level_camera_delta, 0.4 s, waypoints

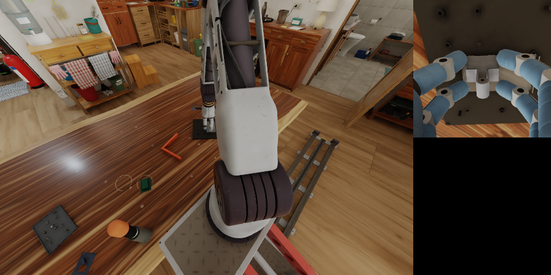R 8 581 586, -1 100 0, -3 0 100, 30, tips 18 -23 146, 18 23 147, -18 23 147, -18 -23 147. Base. Head -45 50. Camera 1389, 0 77 64, 100 0 0

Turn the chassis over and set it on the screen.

R500502500502499500496t500503500i500496500m500497500r500503500 B500500500 E500500
